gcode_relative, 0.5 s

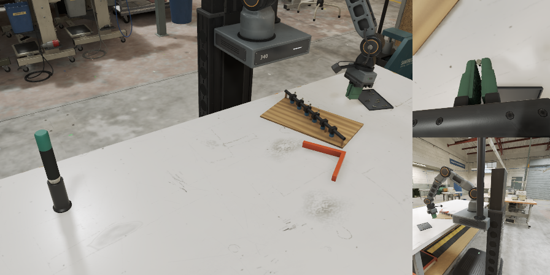R 499 113 58, -5 -17 -98, -98 19 1, 6. Base. Camera 1317 -970 732, -71 41 -57, 50 86 -1

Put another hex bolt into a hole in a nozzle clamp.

G91 G1 X46.4 Y-102.5 Z8.8 A-30.0 B5.8 C0.7 S0.0
